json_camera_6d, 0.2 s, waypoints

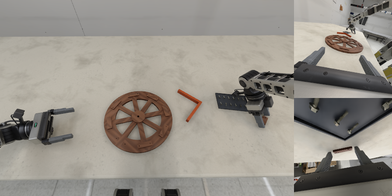R 524 94 593, 52 81 28, 67 -59 45, 71. L -308 98 530, 96 -15 25, 27 77 -58, 109. Base. Head 0 53. Camera 547, 0 -60 -80
{"right": {"position": [0.524, 0.094, 0.593], "rotation": [-0.528, 0.042, 0.848, 0.673, -0.588, 0.448], "gripper": 0.071}, "left": {"position": [-0.308, 0.098, 0.530], "rotation": [0.101, -0.624, -0.775, 0.273, 0.767, -0.581], "gripper": 0.109}, "base": [0.000, 0.000, 0.000], "head": [0.001, 0.925]}

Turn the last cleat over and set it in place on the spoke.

{"right": {"position": [0.523, 0.091, 0.587], "rotation": [-0.520, 0.028, 0.854, 0.682, -0.588, 0.435], "gripper": 0.047}, "left": {"position": [-0.308, 0.097, 0.530], "rotation": [0.101, -0.626, -0.773, 0.281, 0.763, -0.581], "gripper": 0.109}, "base": [0.000, 0.000, 0.000], "head": [0.000, 0.925]}
